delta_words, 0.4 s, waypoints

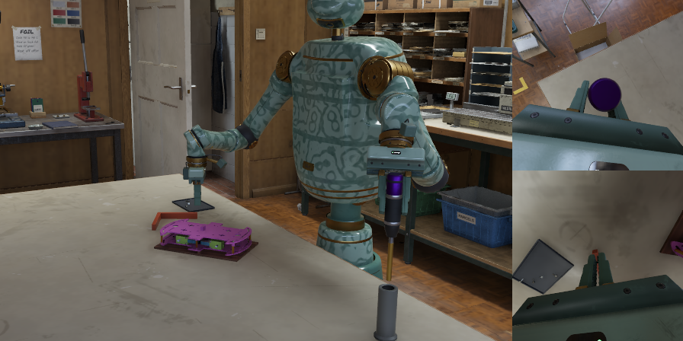R -188 565 1977, 0 100 0, 1 0 -100, 6. L 271 347 1176, -11 84 -53, -98 0 19, 32. Base. Camera 626, 0 23 97, 100 -1 0

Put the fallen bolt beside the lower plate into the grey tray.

R left 21 down 15 away 81 tipaway 0 close 2 L up 1 away 1 tipaway 0 close 32 B500500500
